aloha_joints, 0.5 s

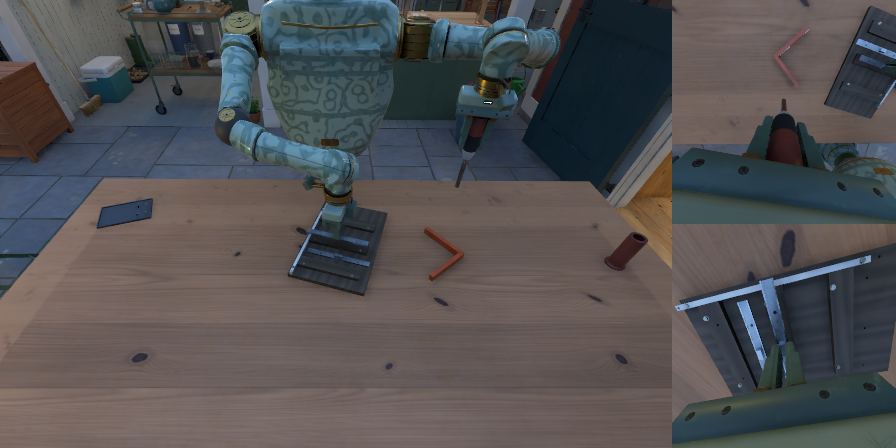R joints 74 4 -85 73 -147 104 143, 485 27 61, 0 0 -100, -96 29 1, 7. L joints 103 71 -81 118 143 -127 -101, 411 341 297, 0 -1 -100, -22 -97 1, 32. Torso joints 308. Base. Camera 1105 21 690, -72 0 -69, -1 100 1
[1.802, 1.245, -1.407, 2.051, 2.499, -2.214, -1.757, 0.29, 1.288, 0.062, -1.476, 1.274, -2.565, 1.820, 2.495, 0.06, 0.308, 0.000, 0.000, 0.000]

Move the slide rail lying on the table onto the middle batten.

[1.804, 1.244, -1.408, 2.052, 2.503, -2.218, -1.754, 0.20, 1.260, 0.052, -1.481, 1.250, -2.575, 1.790, 2.499, 0.00, 0.308, 0.000, 0.000, 0.000]
